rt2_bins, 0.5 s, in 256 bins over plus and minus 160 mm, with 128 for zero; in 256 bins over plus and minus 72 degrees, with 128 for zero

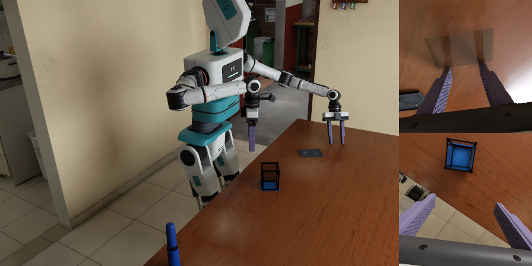R 410 -320 999, 0 1 -100, 47 -88 -1, 110. L 622 308 776, 24 -37 -90, 84 55 0, 52. Base. Camera 1041 -1621 1700, -52 75 -41, 83 55 -5

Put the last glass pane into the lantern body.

0 128 128 128 128 128 128 35 103 164 127 128 127 162 151 128 128 128
